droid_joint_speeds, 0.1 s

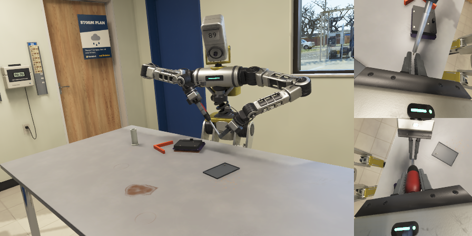R joints 107 27 -104 114 108 -48 -31, 356 46 230, -4 53 -85, 93 32 16, 30. L joints 65 71 -91 120 110 -37 -57, 349 136 106, 6 -74 -67, -100 -8 0, 10. Torso joints 393. Base. Camera 1635 713 549, -81 -54 -23, -53 84 -9

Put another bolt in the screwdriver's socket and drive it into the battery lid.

[0.03, 0.02, 0.02, 0.04, 0.01, -0.01, 0.02, 1.00, 0.00, 0.00, 0.00, 0.00, 0.00, 0.00, 0.00, 0.85, 0.000, 0.000, 0.000, 0.00]
